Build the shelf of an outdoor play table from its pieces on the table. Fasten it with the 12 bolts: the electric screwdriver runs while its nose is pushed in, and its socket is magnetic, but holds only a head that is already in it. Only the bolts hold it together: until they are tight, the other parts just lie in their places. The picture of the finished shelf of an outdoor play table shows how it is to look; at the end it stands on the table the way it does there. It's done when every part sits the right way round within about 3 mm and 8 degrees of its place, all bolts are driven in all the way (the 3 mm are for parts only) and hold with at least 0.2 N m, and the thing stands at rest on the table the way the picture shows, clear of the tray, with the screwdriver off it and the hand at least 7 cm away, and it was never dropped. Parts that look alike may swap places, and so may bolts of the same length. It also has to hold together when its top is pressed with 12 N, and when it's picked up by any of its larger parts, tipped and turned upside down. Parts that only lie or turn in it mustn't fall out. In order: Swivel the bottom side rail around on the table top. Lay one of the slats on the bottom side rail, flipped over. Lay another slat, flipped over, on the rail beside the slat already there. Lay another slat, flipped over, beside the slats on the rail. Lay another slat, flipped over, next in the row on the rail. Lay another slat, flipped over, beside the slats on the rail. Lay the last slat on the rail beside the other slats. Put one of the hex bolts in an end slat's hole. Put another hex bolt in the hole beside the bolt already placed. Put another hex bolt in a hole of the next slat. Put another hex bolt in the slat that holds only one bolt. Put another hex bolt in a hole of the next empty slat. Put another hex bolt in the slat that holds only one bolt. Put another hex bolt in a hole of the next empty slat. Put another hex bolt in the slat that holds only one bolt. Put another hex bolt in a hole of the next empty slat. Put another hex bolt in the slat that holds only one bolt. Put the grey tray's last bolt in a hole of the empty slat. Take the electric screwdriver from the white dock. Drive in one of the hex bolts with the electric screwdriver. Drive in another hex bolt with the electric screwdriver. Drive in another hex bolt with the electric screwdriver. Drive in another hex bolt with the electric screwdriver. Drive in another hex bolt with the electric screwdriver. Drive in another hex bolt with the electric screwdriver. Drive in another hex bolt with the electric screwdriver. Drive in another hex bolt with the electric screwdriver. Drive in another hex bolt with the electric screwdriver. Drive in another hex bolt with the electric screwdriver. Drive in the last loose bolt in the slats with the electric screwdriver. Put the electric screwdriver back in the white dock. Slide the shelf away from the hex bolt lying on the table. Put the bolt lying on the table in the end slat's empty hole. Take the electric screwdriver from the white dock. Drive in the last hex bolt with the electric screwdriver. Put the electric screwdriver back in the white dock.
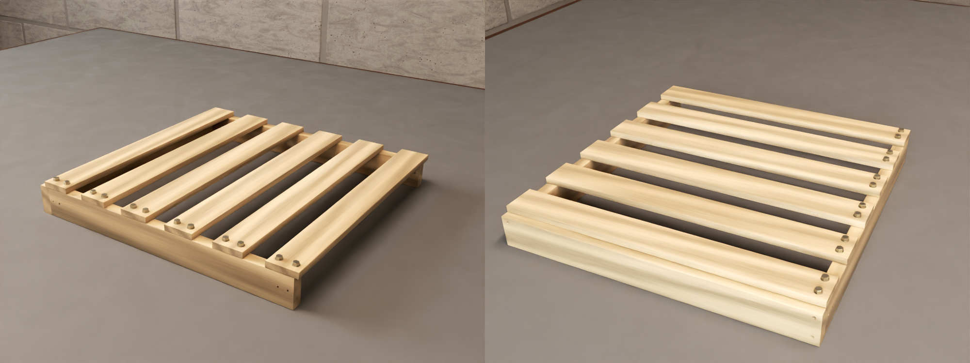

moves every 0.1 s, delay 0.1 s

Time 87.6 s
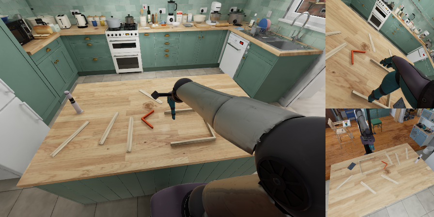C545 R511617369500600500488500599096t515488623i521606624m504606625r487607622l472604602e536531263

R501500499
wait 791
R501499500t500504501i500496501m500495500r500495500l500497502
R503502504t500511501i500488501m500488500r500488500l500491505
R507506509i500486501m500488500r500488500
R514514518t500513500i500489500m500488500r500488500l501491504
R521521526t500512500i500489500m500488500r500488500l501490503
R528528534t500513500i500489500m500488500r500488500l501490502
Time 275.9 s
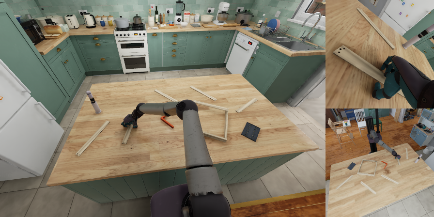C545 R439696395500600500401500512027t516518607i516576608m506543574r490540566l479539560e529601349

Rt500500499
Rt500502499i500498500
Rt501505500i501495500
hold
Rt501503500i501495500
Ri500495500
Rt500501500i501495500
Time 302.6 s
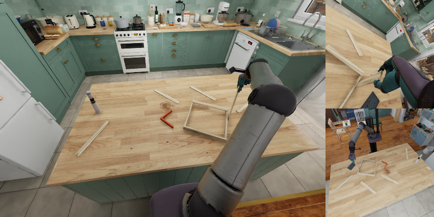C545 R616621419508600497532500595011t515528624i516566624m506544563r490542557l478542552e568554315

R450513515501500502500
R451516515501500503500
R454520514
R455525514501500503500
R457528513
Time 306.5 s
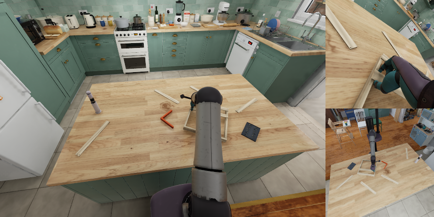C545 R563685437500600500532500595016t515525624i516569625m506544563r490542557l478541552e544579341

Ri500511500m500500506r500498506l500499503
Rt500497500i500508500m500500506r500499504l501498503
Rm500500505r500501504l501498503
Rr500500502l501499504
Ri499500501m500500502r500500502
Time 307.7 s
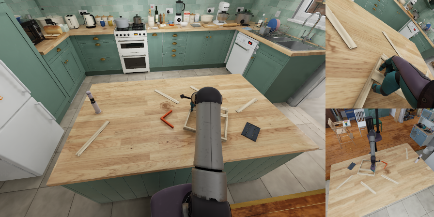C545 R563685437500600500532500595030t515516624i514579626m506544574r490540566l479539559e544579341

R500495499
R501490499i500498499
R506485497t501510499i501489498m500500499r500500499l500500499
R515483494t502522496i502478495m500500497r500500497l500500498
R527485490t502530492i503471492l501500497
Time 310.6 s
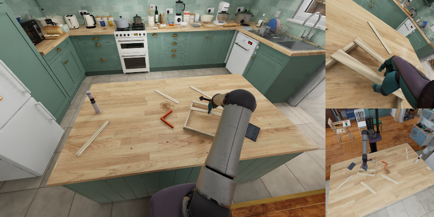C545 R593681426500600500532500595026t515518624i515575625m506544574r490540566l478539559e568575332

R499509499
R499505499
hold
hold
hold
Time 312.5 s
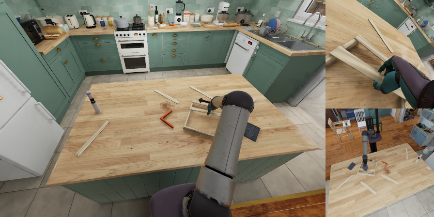C545 R590685428500600500532500595016t515524624i515567625m506544573r490541564l479540558e565577335

Rm500500497r500500497l500500498
Rm500500497r500500497l500500498
R501496502m500500497r500500497l501501498
R503489508500501500500m500500497l501501498
R506483515500503500500t500508499m500500497r500501498l500501498
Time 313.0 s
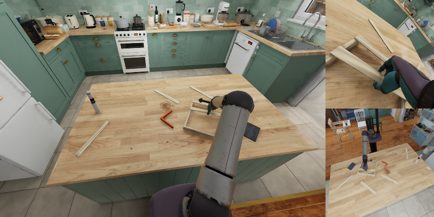C545 R590685428500600500532500595016t515524624i515567625m507544568r490540560l479540554e565577335

R507479519500504500500m500500497r500501498
R507481517500504500500m500501498l500501498
R504487510m500501498r500501499l500501499
hold
Rr500501499
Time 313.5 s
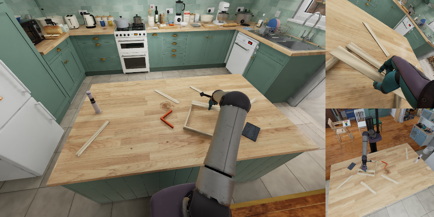C545 R593678435500600499536501593017t515524625i515567625m507545564r490541557l478541552e564578336

Ri501492498
hold
hold
hold
hold
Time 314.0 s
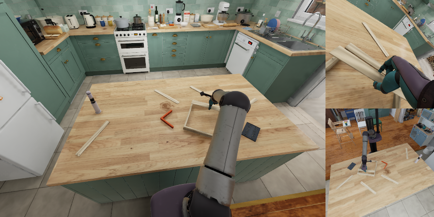C545 R593677435500600500536501593017t515524625i515567625m507545563r490542557l478542552e564578336

hold
hold
hold
hold
hold
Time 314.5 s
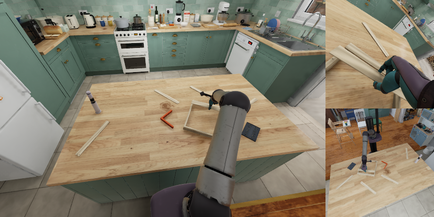C545 R593677435500600500536501593017t515524625i515567625m507545563r490542557l478542552e564578336

hold
hold
hold
hold
hold
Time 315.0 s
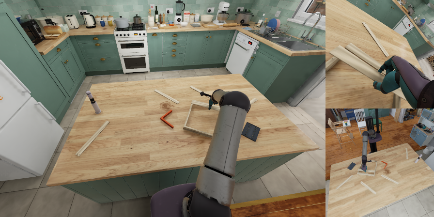C545 R593677435500600500536501593017t515524625i515567625m507545563r490542557l478542552e564578336

hold
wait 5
R500501499
R500503499
R500507499
R499510499
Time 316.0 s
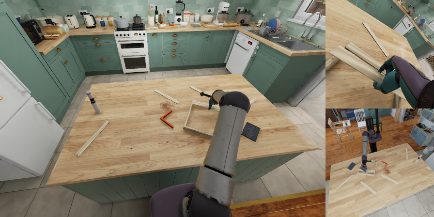C545 R597679433500600499537501593017t515524625i515567625m507545563r490542557l478542552e567580335

R499512499
R499512500501500499500
R500510500
R499507499
R499504499
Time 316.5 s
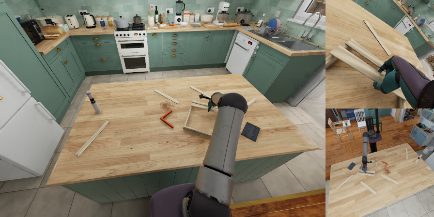C545 R593683435501600500536500593017t515524625i515567625m507545563r490542557l478542552e564582338

R499502499
hold
hold
R500499499
hold
hold
hold
Rt500509498
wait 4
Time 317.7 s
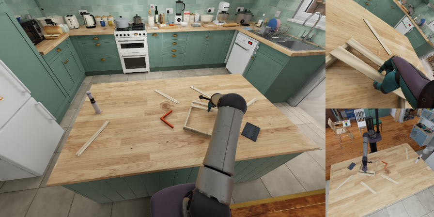C545 R593685435501600500536500593017t515524624i515567625m507545563r490542557l478542552e564583338

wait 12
R500500499
hold
R499501499
hold
R499501500
R500500501
R501500501t501509498
R501500499i501493499
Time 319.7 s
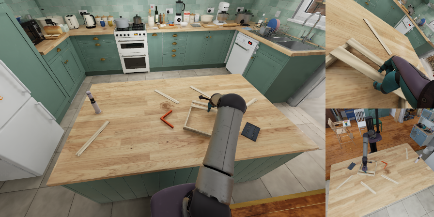C545 R596685434501600500537500593017t514524624i515566625m507545563r490542557l478542552e567584337

R501499498
R500499497
R499500497
R499500497i501492498
R498500497
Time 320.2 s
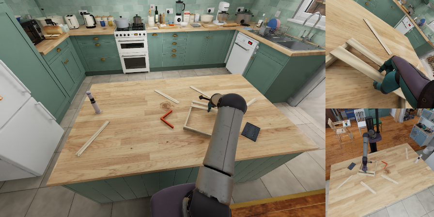C545 R596685433501600500537499593016t515525624i515568626m507545563r490542557l478542552e567583337

R498500498
R499500499t500507499
R500500500
hold
hold
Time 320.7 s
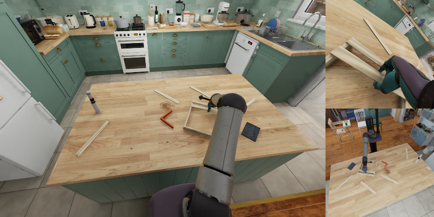C545 R593685435501600500536500593017t515525624i515568626m507545563r490542557l478542552e564583338

hold
R500499499t501508498
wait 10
Rt500508499
hold
hold
hold
hold
hold
Rt500508498
hold
hold
Rt500507499i501492499
Rt500503500i500497500
Rt500499500i500501500
Rt500497500i500503500
Rt500495500i500505500
Rt500495500i500506500m500499504r500498502l500499501
Rt500497500m500499507r500497504l500498505
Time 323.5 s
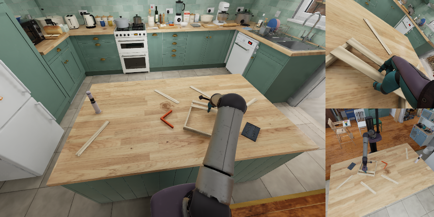C545 R596686433501600500537500593021t515522624i515571626m507545563r490542557l478542552e567583337

Rt500499500i500502500m500498507r500499506l500499504
Rm500500506r500500505l500499502
Rm500500504l500500502
Rr500500502
Ri500499499m500500502r500500502
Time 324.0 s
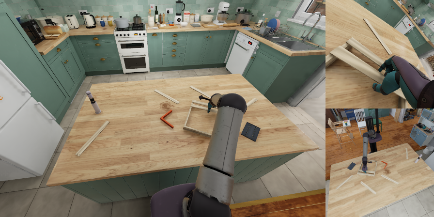C545 R593685435501600500536500593025t515519624i515575626m507543574r490540564l478540557e564583338

Rl501500502
Rr500500502
hold
Rl500499501
R500496499
R500492499
R500485499
R499480499
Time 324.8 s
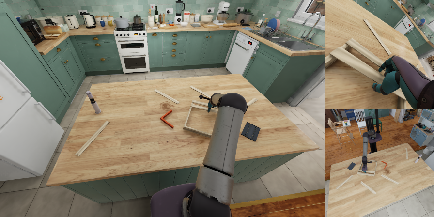C545 R593683435501600500536500593025t515519624i515574625m507543574r490540566l479539559e564582338

R499476500
R500477500e502490494
R500482499
R500487499
hold
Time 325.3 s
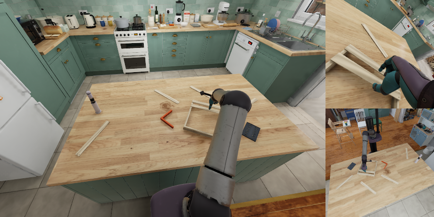C545 R596675434501600500537499593025t515519624i515574625m507543574r490540566l479539559e567578334

hold
hold
hold
hold
hold
hold
hold
R500499499
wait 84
Rt501499500i500502501
Rt500492501i499511502
Rt500481501i500521501
Rt500474499i500526498
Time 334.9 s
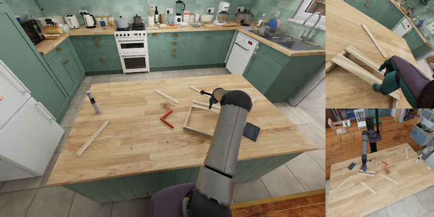C545 R593674435501600500536500593029t515517625i515578626m507543574r490540566l479539559e564576335

Rt501477498i501520497
hold
hold
hold
hold
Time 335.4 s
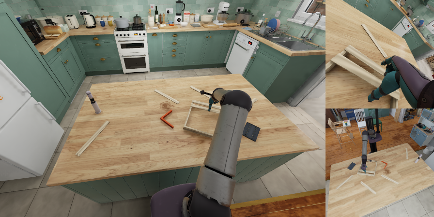C545 R593674435501600500536500593071t515488623i515604624m507543574r490540566l479539559e564576335

hold
R497499498t500515501i500490501
R491499497500499500500t500516500i500488501
R480499494500496500500t500514498i500488499
R468499490500493500500t500509493i500489490
R456500486500491500500t500512485i500487482
R447500484500489500500t500510486i501489485
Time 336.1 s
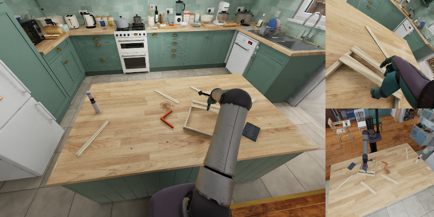C545 R585674433501600500531500595041t516508620i515584620m507543574r490540566l479539559e561572334

R441500483500488500500t500506494i500498499
R440499481500488500500t501512494i502490496m500500498r500500498l500501498
R440499481500488500500t500502497i500498497m499500500r499500500l501500500
R440499481500488501500i500500496l500500501
R440500482499488501500m500500501r500500501
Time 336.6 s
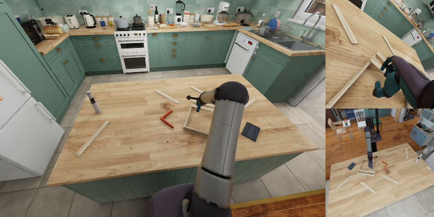C545 R563675424501600501514499599022t516521606i517573607m506543574r490540566l479539559e554563330

R441500482499487500500
R440500483500487500500
R440500482500487500500
R439500482500488501500
R440500481500488501500
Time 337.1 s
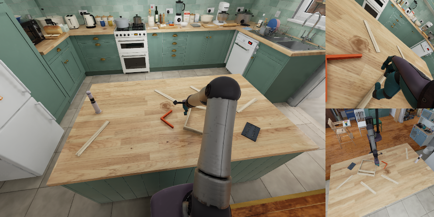C545 R539675417501600500497500600027t516518606i516576607m506543574r490540566l478539560e546559328

R440499482500488500500
R440499482500488500500
R440499483500488500500
R441500483500488500500
R441500483500488500500
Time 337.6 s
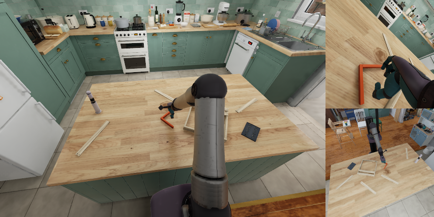C545 R510675409501600501476500597027t516518606i516576607m506543574r490540566l478539560e532556327

R440500482500487501500
R440500482500487501500
R441499482500488501500
R442499482500488500500
R441500482500488500500
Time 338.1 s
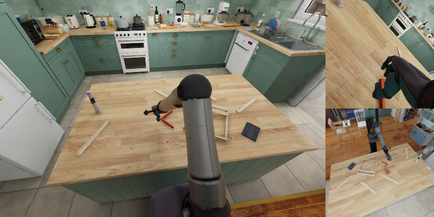C545 R485675402500600501460500592027t516518606i516576607m506543574r490540566l478539560e523556326

R441500482500488500500
R441500482500488500500
R441500482500487500500
R441500482500487501500
R441500481500487501500
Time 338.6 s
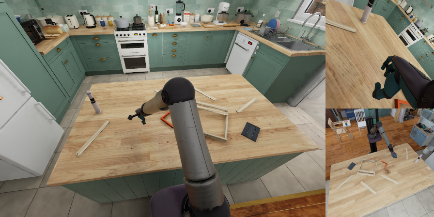C545 R459675395501600500443500583027t516518606i516576607m506543574r490540566l478539560e512559325

R442500482500488500500
R441499482500488500500
R441499482500488500500e480517505
R441499482500488501500
R441500482500488501500
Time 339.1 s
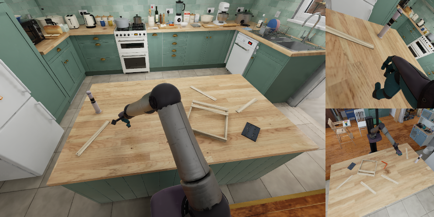C545 R429676386501600500427500569027t516518606i516576607m506543574r490540566l478539560e501566326

R441500483500488501500
R441499482500488500500
R441499483500488500500
R442499483501488501500
R443500483501488501500
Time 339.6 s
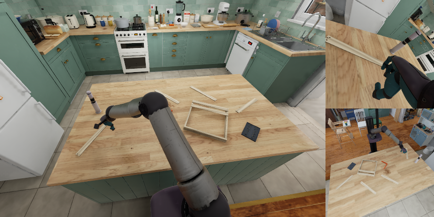C545 R405676380501600500417501556027t516518606i516576607m506543574r490540566l478539560e493575328

R444501483500488501500
R450504484500489501500
R460509487500492501500
R473511491500494501500
R486511495
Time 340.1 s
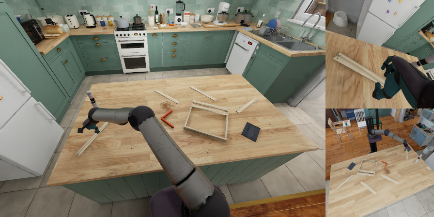C545 R380679373500600500408500540027t516518606i516576607m506543574r490540566l478539560e479594327

R495508498
R500505499
hold
R501499499501500500500
hold
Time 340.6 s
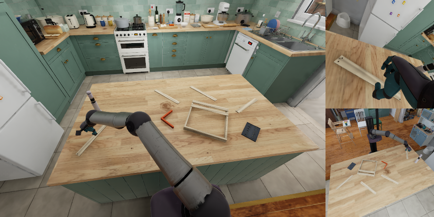C545 R378682372500600500407500538027t516518606i516576607m506543574r490540566l478539560e478597327

hold
hold
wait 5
R501502499
R501506499
R501513499
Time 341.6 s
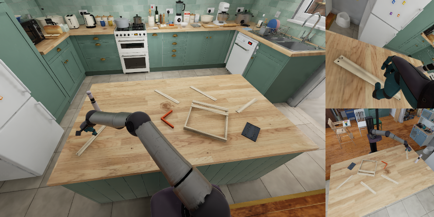C545 R378683372500600500407500538027t516518606i516576607m506543574r490540566l478539560e478598327

R502519500
R502523500
R502524500
R501521499
R501518499
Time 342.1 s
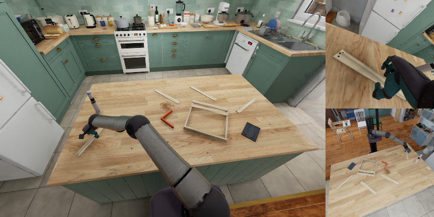C545 R378692372500600500407500538027t516518606i516576607m506543574r490540566l478539560e477604327

R500513499
R500509499
R501505498
R501503499
hold
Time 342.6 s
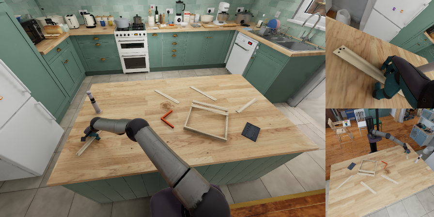C545 R378697372500600500407500538027t516518606i516576607m506543574r490540566l478539560e476608327

hold
Ri500500501
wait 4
R502499499
hold
hold
R501499499
hold
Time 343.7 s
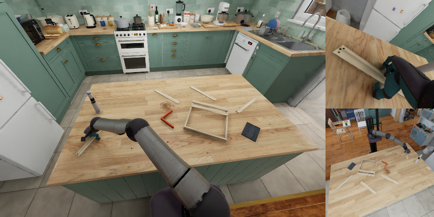C545 R378697372500600500407500538027t516518606i516576607m506543574r490540566l478539560e476608327

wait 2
Rt501502500i500497501
Rt501504500i501495500
Rt501504500
Rt500503500i500495500
Rt500502500i500495500
Ri500495500
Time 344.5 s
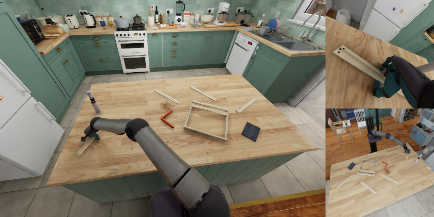C545 R378697372500600500407500538019t517522606i517569608m506543574r490540566l478539560e476608327

Rt500497500i501495500
Rt500501500i500499500
Rt500506498i500496498m500500498r500500498l501500498
Rt501511497i501493496m500500497r500500497
Rt501511497i502491496m500500497r500500497l501500497
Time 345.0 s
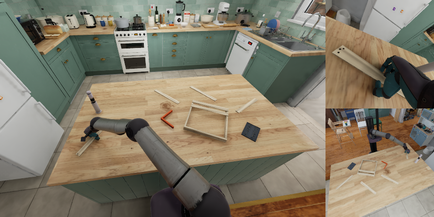C545 R378697372500600500407500538016t517524606i517567607m506543572r490540565l479539558e476608327

Rt501511497i502489496m500500497r500500497l501500497
R501499499m500500497r500500497
Rm500500497r500500497l501500498
Rt501511496m500500497r500500497l500500498
Rm500500497l500500498
